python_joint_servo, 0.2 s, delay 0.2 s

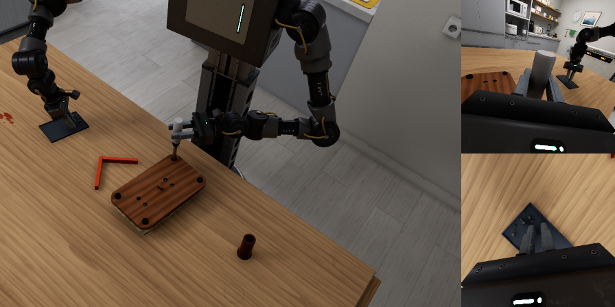R joints 52 53 -83 80 -67 4 -13, 401 -384 29, -21 31 -93, 82 57 0, 13. L joints 3 33 -64 120 18 -8 15, 382 14 202, 66 -75 -3, -75 -66 0, 30. Torso joints 834. Base. Camera 1307 457 1250, -66 -17 -73, -42 89 17
right.servo_j([0.906, 0.930, -1.440, 1.404, -1.170, 0.074, -0.221])
right.gripper.move(0.013)
left.servo_j([0.047, 0.571, -1.120, 2.096, 0.314, -0.144, 0.263])
left.gripper.move(0.030)
torso.move(0.834)
base.move(0.000, 0.000, 0.000)

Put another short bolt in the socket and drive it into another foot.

right.servo_j([0.890, 0.912, -1.445, 1.383, -1.152, 0.068, -0.228])
right.gripper.move(0.000)
left.servo_j([0.046, 0.570, -1.121, 2.085, 0.312, -0.142, 0.269])
left.gripper.move(0.000)
base.move(0.000, 0.000, -0.001)
